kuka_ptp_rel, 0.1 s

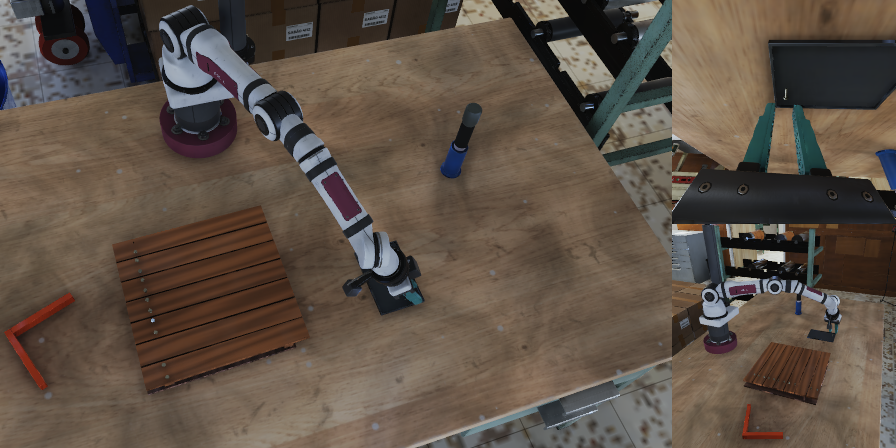R joints -20 76 37 11 69 -99, 541 308 34, 3 47 -88, -100 7 0, 22. Camera 1003 -117 1210, -47 24 -85, 32 94 8

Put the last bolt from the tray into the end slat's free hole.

PTP_REL {A1 0.00, A2 0.34, A3 -0.61, A4 -0.23, A5 0.58, A6 -0.49}
GRIP(15.2)
